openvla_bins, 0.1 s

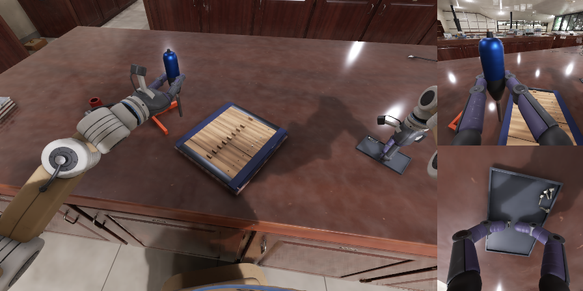R 570 34 679, -1 64 77, 65 -59 49, 14, tips 0 -16 130, 0 15 130. L -97 -174 510, 50 -62 60, 86 36 -35, 24, tips 0 -7 151, 0 -47 156. Base. Head -8 50. Camera 546, 0 -64 -77

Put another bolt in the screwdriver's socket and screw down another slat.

128 128 129 128 128 128 31 128 128 128 128 128 128 128 128 128 128 128 128 19 128 128 128 128 128 128 128 128 128 128 128
